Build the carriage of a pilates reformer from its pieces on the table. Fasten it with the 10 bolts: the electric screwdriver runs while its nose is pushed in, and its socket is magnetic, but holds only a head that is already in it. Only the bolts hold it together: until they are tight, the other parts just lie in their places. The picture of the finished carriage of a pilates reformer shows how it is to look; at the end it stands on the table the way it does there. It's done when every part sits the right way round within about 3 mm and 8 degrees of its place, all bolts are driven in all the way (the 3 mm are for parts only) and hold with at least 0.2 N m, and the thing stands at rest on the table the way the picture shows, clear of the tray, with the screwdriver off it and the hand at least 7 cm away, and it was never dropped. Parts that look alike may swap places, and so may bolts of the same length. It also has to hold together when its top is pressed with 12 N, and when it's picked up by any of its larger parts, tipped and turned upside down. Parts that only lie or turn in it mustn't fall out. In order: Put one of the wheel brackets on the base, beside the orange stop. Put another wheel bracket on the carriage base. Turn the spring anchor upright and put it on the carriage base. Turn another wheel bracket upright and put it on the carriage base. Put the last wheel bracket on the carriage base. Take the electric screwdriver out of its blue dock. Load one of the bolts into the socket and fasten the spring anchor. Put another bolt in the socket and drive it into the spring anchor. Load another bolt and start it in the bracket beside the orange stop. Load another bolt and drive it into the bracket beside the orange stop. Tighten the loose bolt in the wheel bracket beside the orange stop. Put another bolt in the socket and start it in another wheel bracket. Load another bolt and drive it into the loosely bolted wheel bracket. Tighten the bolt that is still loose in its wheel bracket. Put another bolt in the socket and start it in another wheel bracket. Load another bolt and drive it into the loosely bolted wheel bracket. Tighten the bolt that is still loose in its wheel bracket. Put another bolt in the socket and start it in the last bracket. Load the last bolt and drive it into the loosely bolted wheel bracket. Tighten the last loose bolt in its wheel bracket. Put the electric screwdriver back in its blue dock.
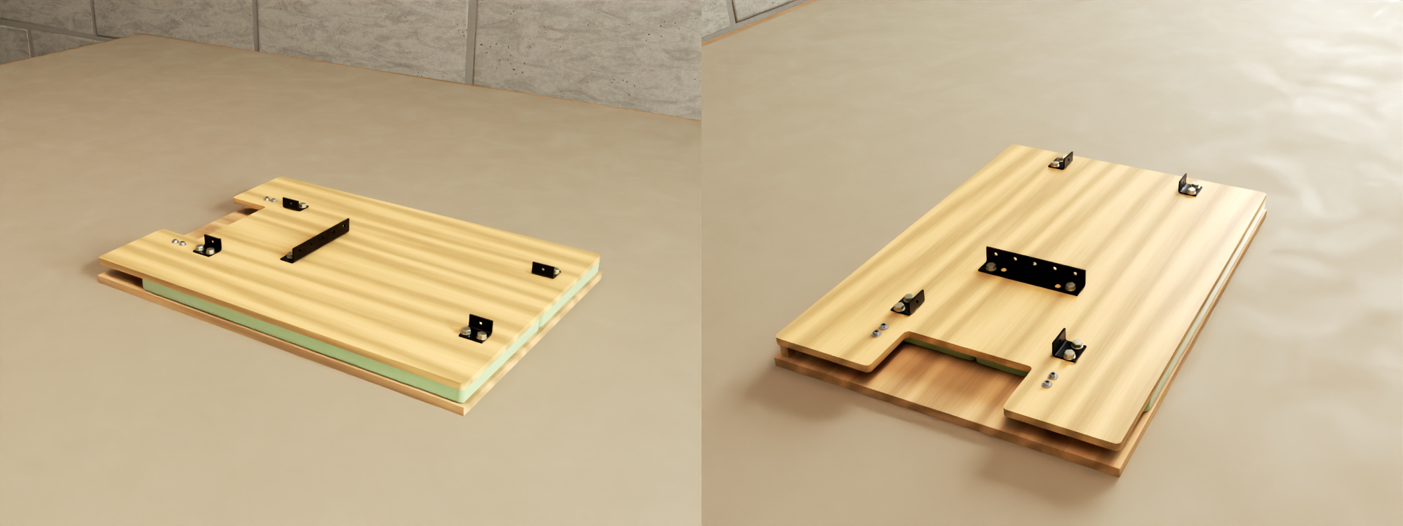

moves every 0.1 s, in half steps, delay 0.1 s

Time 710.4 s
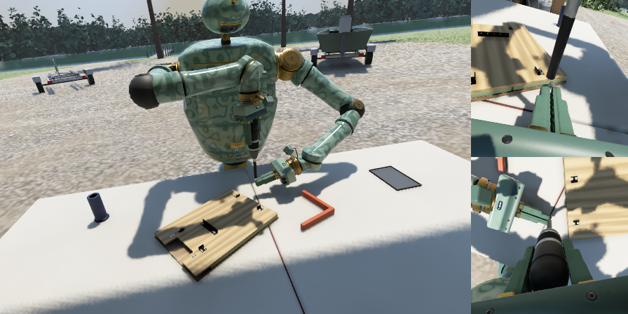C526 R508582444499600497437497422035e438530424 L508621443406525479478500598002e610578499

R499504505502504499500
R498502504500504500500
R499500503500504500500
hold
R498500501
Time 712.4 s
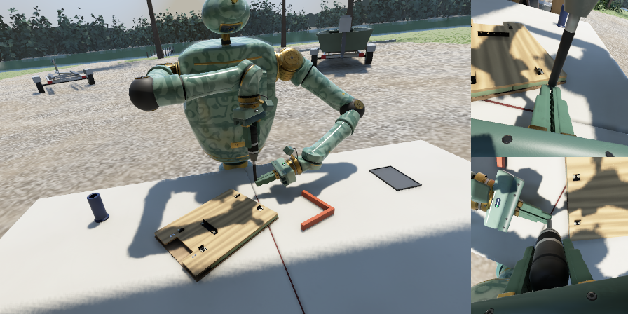C526 R507584445499600498440498420035e438531424 L508621443406525479478500598002e610578499

R499500503498514501500e502500499
R498498501498512501500
hold
hold
hold
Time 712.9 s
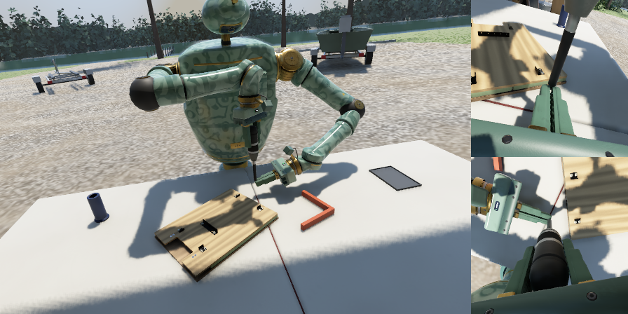C526 R507584445499600498435498424035e438531424 L508621443406525479478500598002e610578498

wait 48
L498500501500500500515
L499500503500500500508
L501498502
hold
L500500500
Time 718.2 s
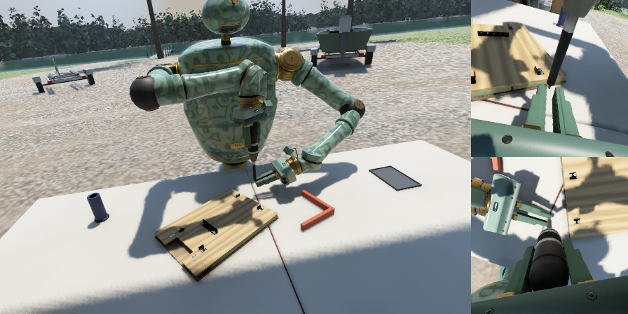C526 R507584445498600497435497424035e438531424 L508621443406525479478500598010e610578499

R499494503
R498490501 L498502501
R496486498 L497502499
R486486488 L497500495499500498500
R470488478 L494500487500500496500
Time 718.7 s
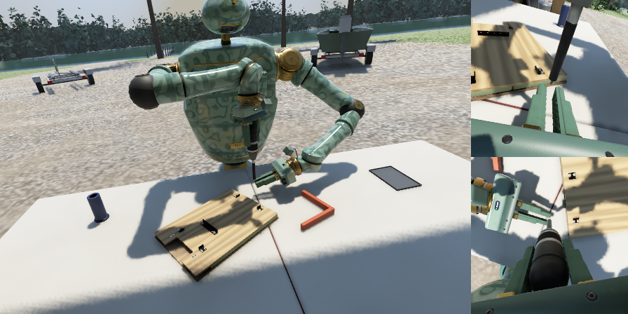C526 R507583445498600497435497424035e438530424 L508622443406525479478500598010e610579498

R453492465 L488498472501500490500
R440498455 L479498454504500484500
R432502445 L472496438505500481500
R428502439500500500500e419522509 L465496427504500476500
R427500437 L464496421505500474500
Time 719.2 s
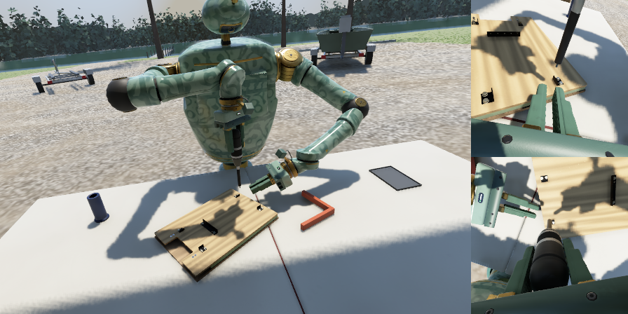C526 R492582433499600497435497424035e422531424 L502621431409537480479501598010e607573484

R426502440 L465498418507500473500
R425504442 L467502426505500474500
R426502440 L474508438503500477500
R426502440 L483514456502500485500
R429502440e451518523 L492518475502500492500
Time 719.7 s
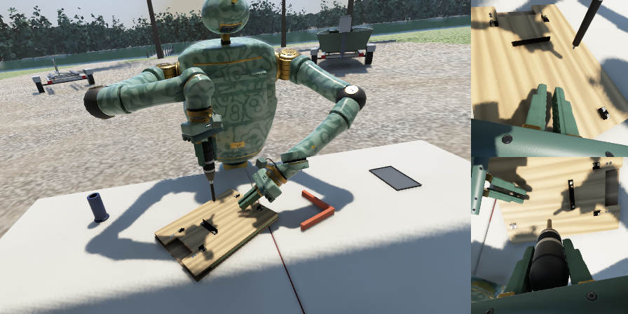C526 R471584416499600498435498424035e403535429 L493623412420557483479501598010e591557459

R430502442 L497516488500498496500
R431506444 L499514498
R438510451 L499510503
R455510464 L499506503
R472510477
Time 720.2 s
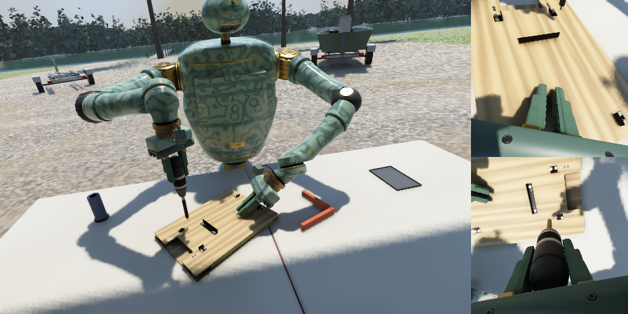C526 R453586401499600498435498424035e391540435 L493626409422559482479501598010e587558457

R487508489
R495504496
hold
hold
hold
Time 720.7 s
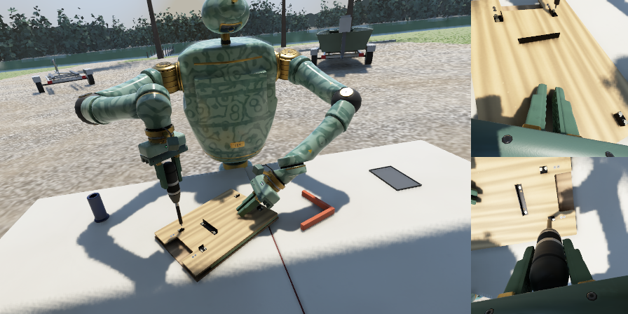C526 R450588398498600498435497424035e390541436 L493626409422559482479501598010e586558457

hold
hold
hold
hold
hold
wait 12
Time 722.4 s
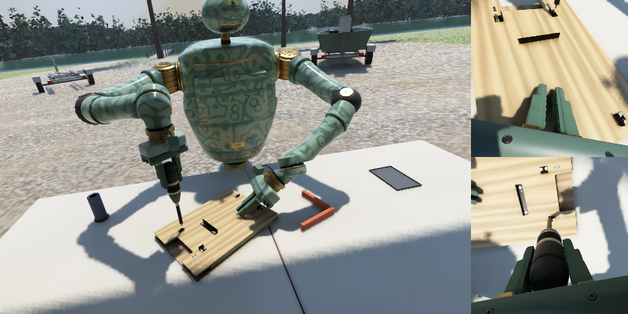C526 R450588399499600498435497424035e390541436 L493626409422559482478501598010e586558457

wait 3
R498498501
R499502503
R499506503
R499508503
R498510504
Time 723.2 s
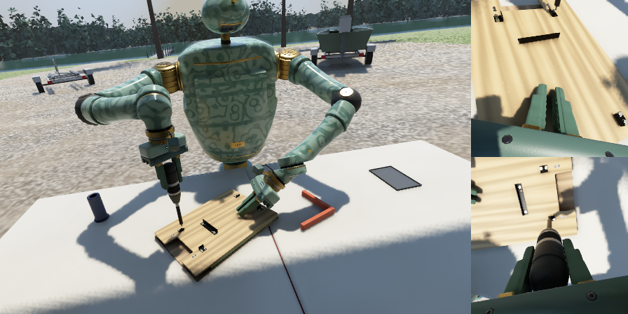C526 R450589399498600497435497424035e390542437 L493626409422559482478501598010e586558457

R497508502
R498504501
R501502502
R501502502
R500502500
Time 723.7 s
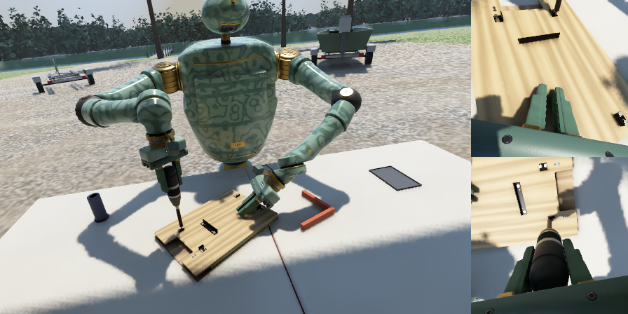C526 R449592399499600497435497424035e389543437 L493626409422559482478501598010e587558457

R500500500
R500500500
R501500502
hold
hold
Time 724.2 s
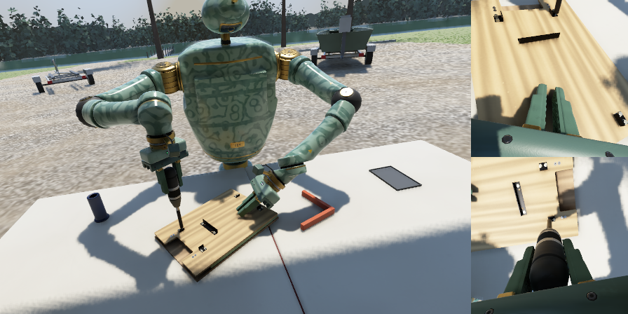C526 R449593399498600498435497424035e389544437 L493626409422559482478501598010e587558457

hold
hold
hold
hold
hold
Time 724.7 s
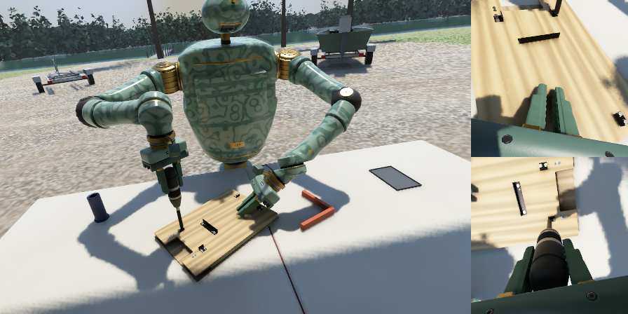C526 R449593399498600497435497424035e389544437 L493626409422559482479501598010e587558457

hold
hold
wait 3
R500498500
hold
R500500500
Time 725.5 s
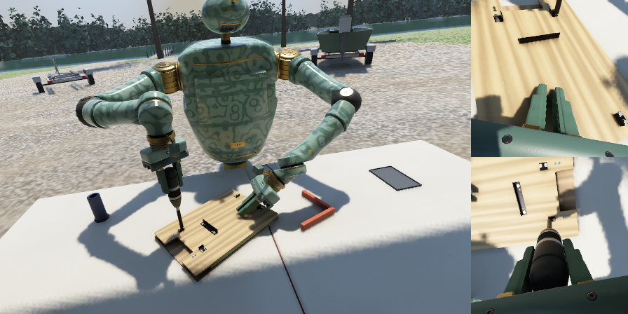C526 R449593399498600497435497424035e389544437 L493626409422559482479501598010e587558457

hold
R499502503
R499504503
R498506501
R500508500
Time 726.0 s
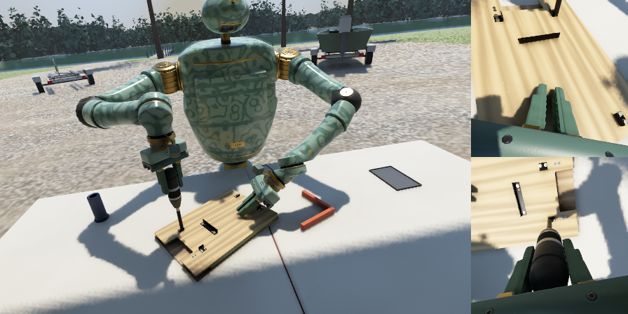C526 R449593399498600497435497424035e389544437 L493626409422559482478501598010e586558457

hold
R500506500
R500506500
hold
R501506502
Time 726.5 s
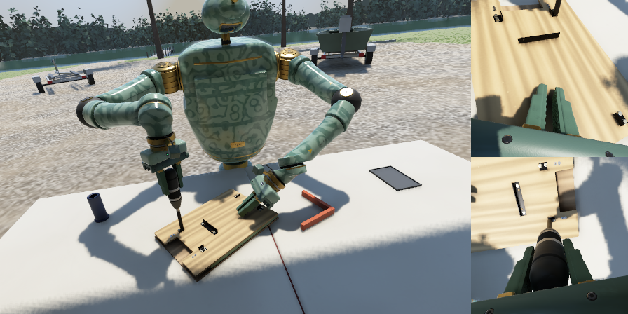C526 R449594399498600497435497424035e389544437 L493626409422559482478501598010e586558457

hold
R499506503
R498506501
hold
R500506500
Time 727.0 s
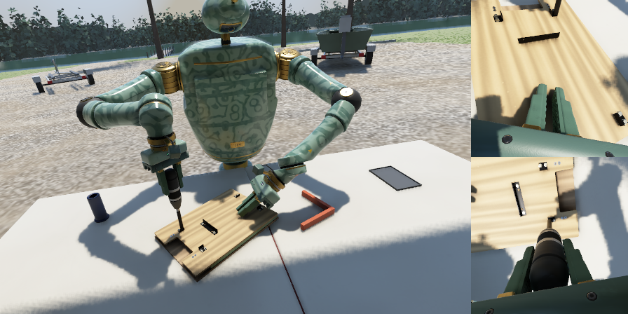C526 R449594399498600497435497424035e389545437 L493626409422559482479501598010e586558457

R502506499
hold
hold
hold
R498504501
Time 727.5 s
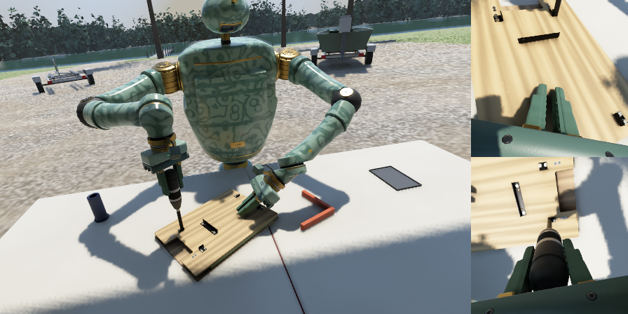C526 R449594399498600498435497424035e390544437 L493626409422559482478501598010e586558457

hold
hold
hold
hold
hold
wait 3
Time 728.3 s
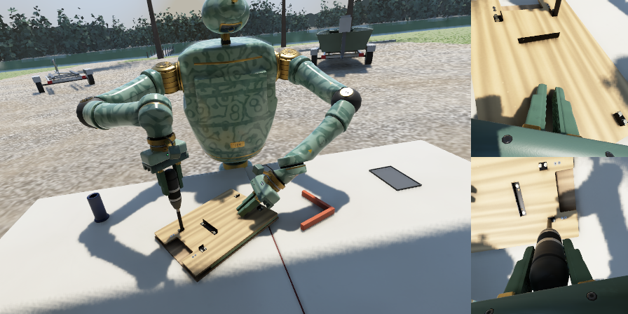C526 R449594399498600497435497424035e389545437 L493626409422559482479501598010e586558457

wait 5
R498506501
hold
R501508502
hold
R500508500
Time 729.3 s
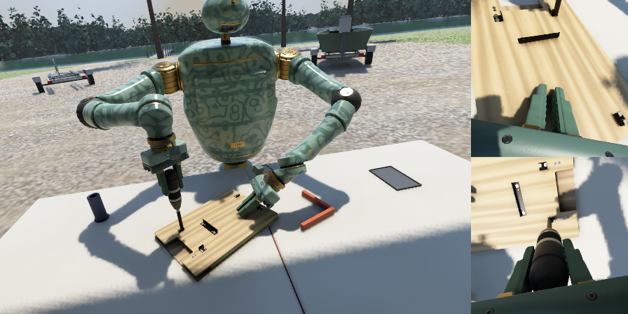C526 R449594399498600497435497424035e389545437 L493626409422559482478501598010e586558457

R498508501
R498508501
hold
hold
R498508501
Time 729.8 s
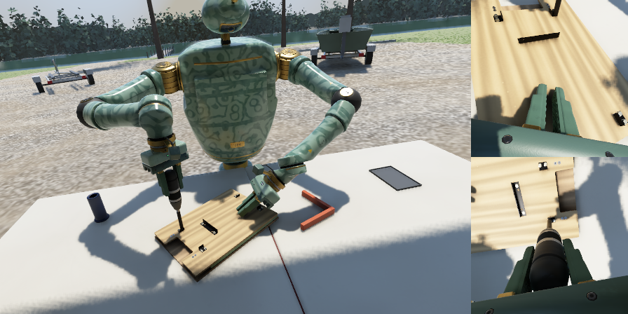C526 R449595399499600497435497424035e389545437 L493626409422559482478501598010e586558457

hold
hold
hold
hold
hold
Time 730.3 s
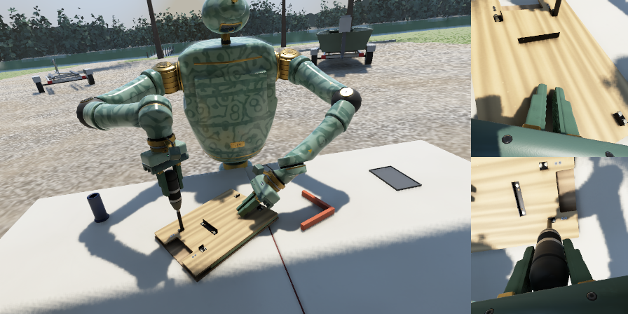C526 R449595399499600497435497424035e389545438 L493626409422559482478501598010e586558457

hold
hold
hold
hold
hold
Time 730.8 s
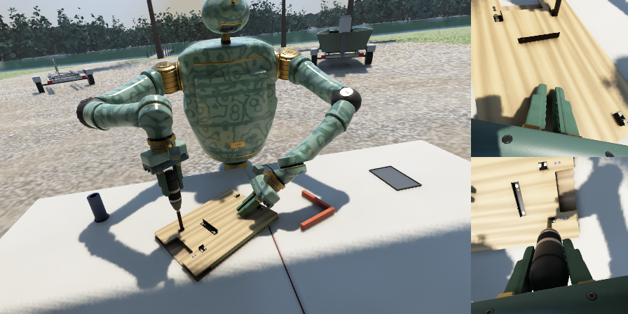C526 R449595399499600497435497424035e389545438 L493626409422559482478501598010e586558457

hold
hold
hold
hold
hold
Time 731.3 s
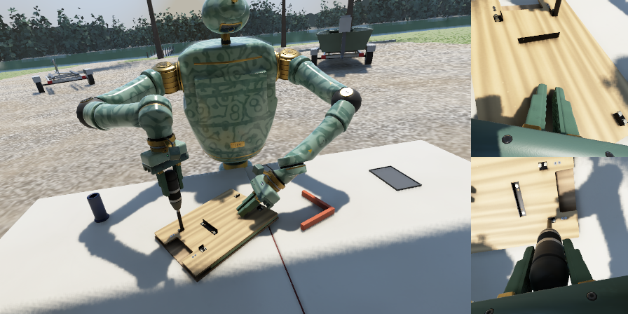C526 R449595399499600497435497424035e389545438 L493626409422559482478501598010e586558457

hold
hold
R500504500
R500502500
R500496500
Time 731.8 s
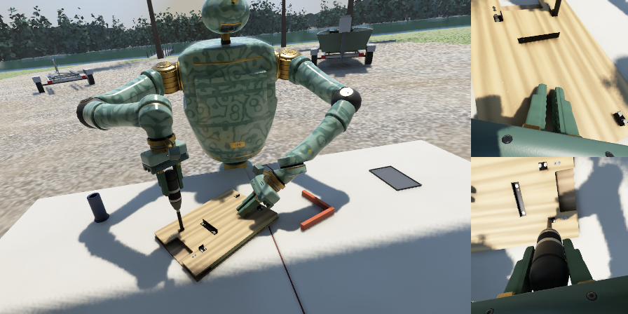C526 R449594399499600497435497424035e389545437 L493626409422559482478501598010e586558457

R501490502
R500482500
R497470499
R495470496
R493478492
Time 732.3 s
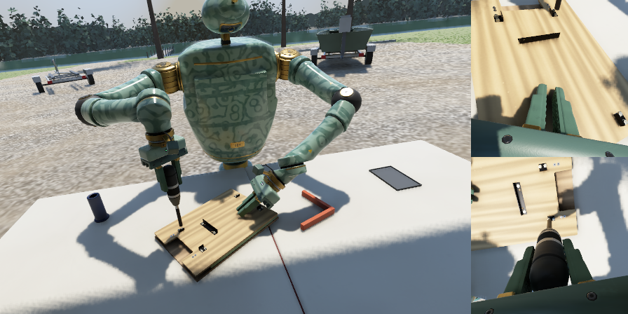C526 R449590399499600497435497424035e389543437 L493626409422559482479501598010e587558457

R492486491
R493494492
hold
R499498498
hold
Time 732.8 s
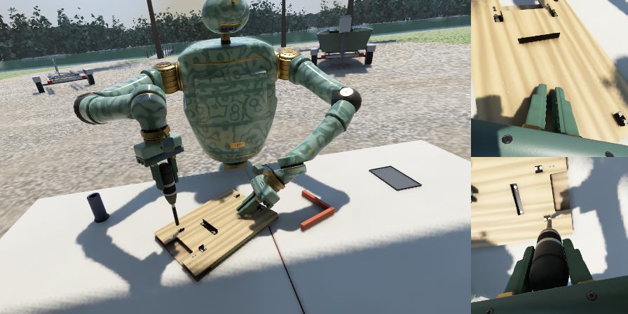C526 R447588397499600498435497424035e389541437 L493626409422559482479501598010e586558457

hold
hold
hold
hold
hold
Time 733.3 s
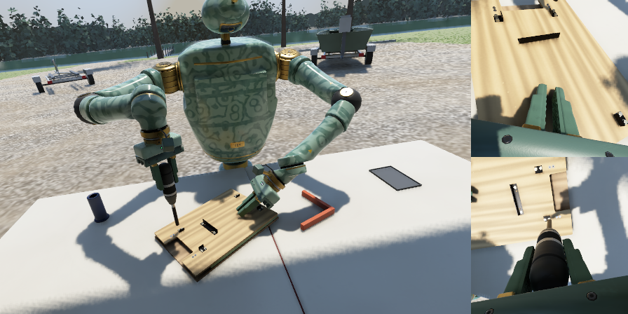C526 R447588397499600497435497424035e389541437 L493626409422559482479501598010e586558457

hold
hold
hold
hold
hold
